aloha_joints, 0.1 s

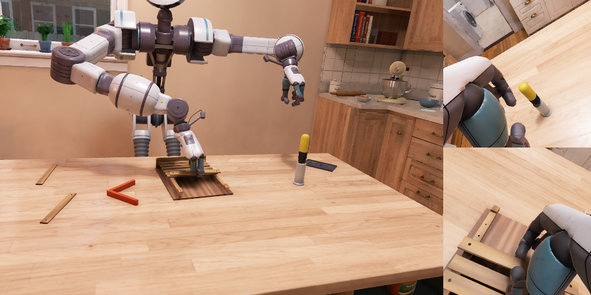R joints 97 29 -102 98 47 -57 84, 703 51 50, -19 17 -97, 98 8 -17, 7, tips 24 38 133, 27 74 135, 9 56 78. L joints 78 91 -58 123 63 -61 47, 598 477 305, 1 0 -100, -99 -12 -1, 18, tips 24 -31 134, 25 -85 136, 8 -55 93. Torso joints 489. Base. Camera 1924 -261 539, -91 30 -29, 29 95 8
[1.368, 1.580, -1.017, 2.144, 1.103, -1.059, 0.812, 0.15, 0.024, -0.031, 0.134, 0.025, -0.085, 0.136, 0.008, -0.055, 0.093, 1.686, 0.499, -1.774, 1.709, 0.828, -1.000, 1.464, 0.06, 0.024, 0.038, 0.133, 0.027, 0.074, 0.135, 0.009, 0.056, 0.078, 0.489, 0.000, 0.000, 0.000]

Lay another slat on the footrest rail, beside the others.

[1.368, 1.582, -1.017, 2.145, 1.104, -1.058, 0.812, 0.16, 0.024, -0.031, 0.134, 0.026, -0.085, 0.136, 0.008, -0.055, 0.093, 1.681, 0.494, -1.781, 1.681, 0.868, -0.971, 1.443, 0.00, 0.025, 0.043, 0.131, 0.028, 0.070, 0.133, 0.009, 0.056, 0.079, 0.489, 0.000, 0.000, 0.000]
